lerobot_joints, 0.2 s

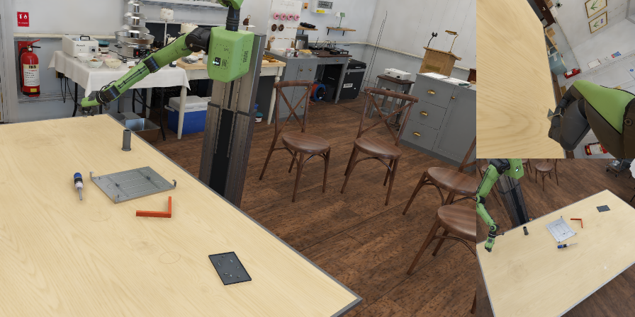R joints -21 56 75 -57 71, 273 -692 816, -28 -37 -89, 53 -83 18, 0, tips 18 38 106, 20 50 107, 7 45 63, -10 43 55. Torso joints 768. Base. Camera 2022 846 1657, -86 -31 -40, -39 91 15
{"j1.pos": -20.8, "j2.pos": 56.4, "j3.pos": 74.5, "j4.pos": -56.8, "j5.pos": 70.9, "grip.pos": 0, "thumb_x.pos": 18.1, "thumb_y.pos": 38.1, "thumb_z.pos": 106.1, "index_x.pos": 19.6, "index_y.pos": 49.6, "index_z.pos": 107.3, "middle_x.pos": 6.8, "middle_y.pos": 44.7, "middle_z.pos": 62.8, "ring_x.pos": -9.9, "ring_y.pos": 42.9, "ring_z.pos": 55.3, "t1.pos": 768.1, "forward.pos": 0.0, "left.pos": 0.0, "turn_left.pos": 0.0}

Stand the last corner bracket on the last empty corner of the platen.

{"j1.pos": -21.9, "j2.pos": 57.4, "j3.pos": 76.1, "j4.pos": -58.1, "j5.pos": 71.9, "grip.pos": 0, "thumb_x.pos": 20.2, "thumb_y.pos": 46.9, "thumb_z.pos": 101.4, "index_x.pos": 21.4, "index_y.pos": 40.9, "index_z.pos": 101.1, "middle_x.pos": 6.8, "middle_y.pos": 44.4, "middle_z.pos": 63.4, "ring_x.pos": -9.9, "ring_y.pos": 42.8, "ring_z.pos": 55.5, "t1.pos": 768.1, "forward.pos": 0.0, "left.pos": 0.0, "turn_left.pos": 0.0}
